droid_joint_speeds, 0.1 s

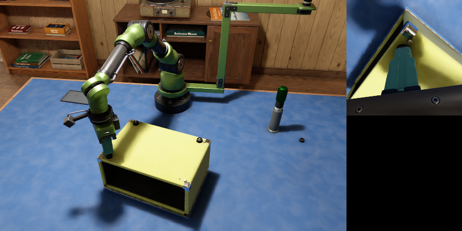R joints 21 41 11 63 -35 93 -160, 513 -129 176, 0 0 -100, -85 -53 0, 0. Camera 1140 166 814, -78 -11 -61, -13 99 -1

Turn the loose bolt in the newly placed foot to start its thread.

[0.00, 0.00, 0.00, 0.03, 0.01, -0.04, 0.02, 1.00]
